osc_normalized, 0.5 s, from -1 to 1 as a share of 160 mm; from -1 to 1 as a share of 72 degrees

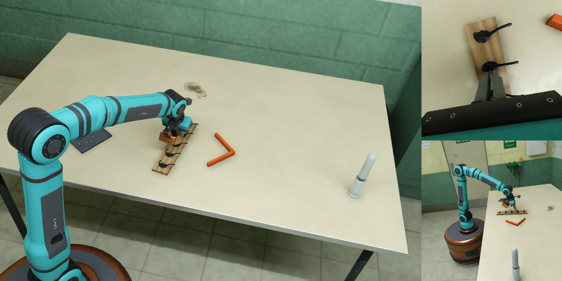R 738 10 39, 29 8 -95, 28 -96 1, 7. Base. Camera -185 -755 1199, 59 39 -71, 59 -80 5

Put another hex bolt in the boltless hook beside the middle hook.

[0.000, 0.004, -0.033, 0.000, 0.000, 0.000, 0.86, 0.000, 0.000, 0.000]
